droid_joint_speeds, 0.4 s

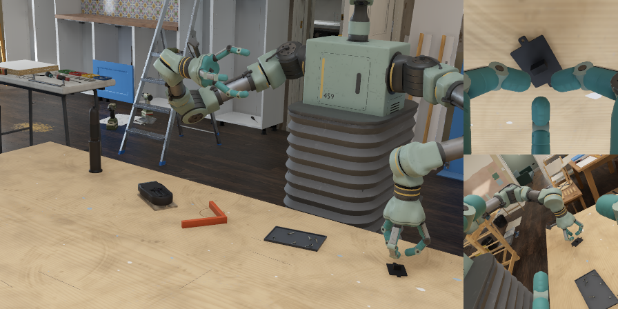R joints 50 43 -21 102 -70 79 -98, 476 -128 426, -1 100 0, 50 1 -87, 110, tips 0 -63 146, 55 32 147, -55 32 146. L joints 75 61 -95 104 -128 89 139, 453 352 44, 0 0 -100, -50 86 0, 22, tips 0 19 132, 16 -9 133, -16 -9 133. Torso joints 349. Base. Camera 1780 799 689, -78 -56 -29, -59 81 3

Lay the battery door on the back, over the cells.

[-0.01, 0.00, 0.00, 0.00, 0.00, 0.00, -0.01, 0.23, 0.000, 0.000, 0.000, 0.000, 0.000, 0.000, 0.000, 0.000, 0.000, -0.10, -0.05, -0.05, -0.09, -0.01, -0.16, 0.05, 0.86, 0.000, -0.008, -0.001, -0.006, 0.004, -0.001, 0.006, 0.004, -0.001, 0.005, 0.000, 0.000, 0.000]
